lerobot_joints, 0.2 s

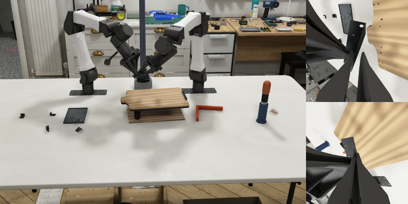R joints 49 -19 115 42 81 -95, 302 -43 207, 31 60 -73, -42 -61 -68, 1. L joints 34 7 91 50 49 26, 297 -10 206, -4 -76 -65, 31 61 -73, 13. Camera 1876 -40 835, -90 5 -44, 5 100 0
{"right_j1.pos": 49.4, "right_j2.pos": -19.1, "right_j3.pos": 114.9, "right_j4.pos": 42.1, "right_j5.pos": 81.0, "right_j6.pos": -94.6, "right_grip.pos": 1, "left_j1.pos": 33.9, "left_j2.pos": 7.3, "left_j3.pos": 91.3, "left_j4.pos": 50.4, "left_j5.pos": 49.5, "left_j6.pos": 26.4, "left_grip.pos": 17}

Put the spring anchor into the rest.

{"right_j1.pos": 49.4, "right_j2.pos": -19.1, "right_j3.pos": 114.9, "right_j4.pos": 42.1, "right_j5.pos": 81.0, "right_j6.pos": -94.6, "right_grip.pos": 0, "left_j1.pos": 33.9, "left_j2.pos": 7.3, "left_j3.pos": 91.3, "left_j4.pos": 50.4, "left_j5.pos": 49.5, "left_j6.pos": 26.4, "left_grip.pos": 8}
